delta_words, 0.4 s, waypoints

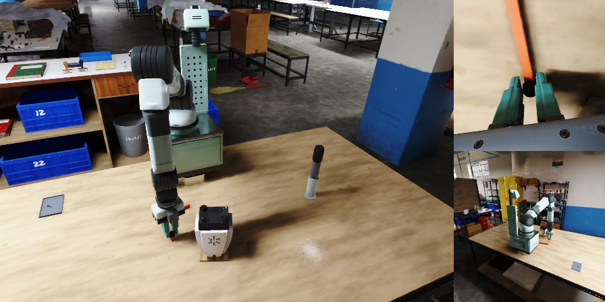R -182 762 736, 0 100 0, 84 0 55, 20. Camera 797, 1 52 86, 100 -1 0

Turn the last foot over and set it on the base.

R right 3 up 25 away 1 close 1
